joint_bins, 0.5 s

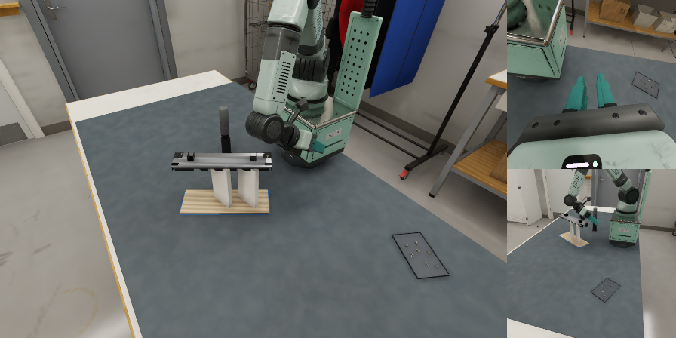R joints -35 39 -2 116 32 77 -8, 177 219 999, -82 7 -57, -14 94 32, 22. Camera 703 676 1482, -42 -64 -65, -84 55 0

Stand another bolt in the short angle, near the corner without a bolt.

86 136 143 101 81 123 108 60
